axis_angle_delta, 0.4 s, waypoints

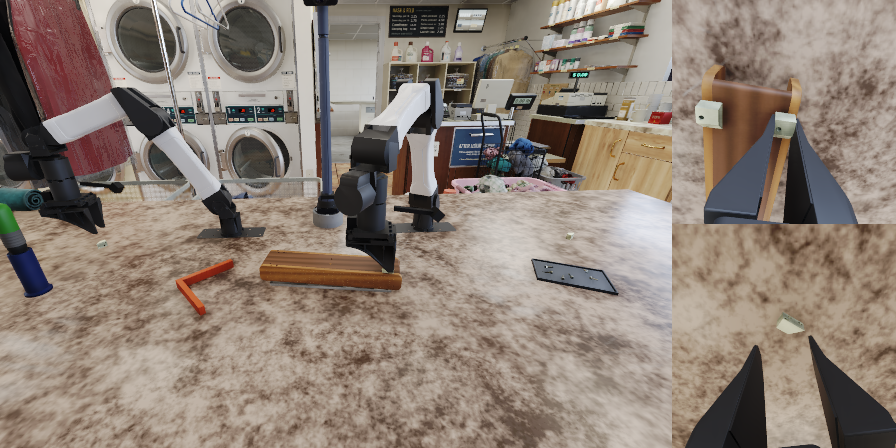R 123 -648 820, 1 0 -100, 99 17 1, 40. L 376 127 821, 3 0 -100, 98 -17 3, 15. Camera 922 -11 1167, -91 4 -41, 5 100 -1

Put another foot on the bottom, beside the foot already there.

right position: 0.0 0.0 0.0; rotation: 0.58 -0.04 0.81 0.1
left position: -0.1 0.1 0.1; gripper: 0.5
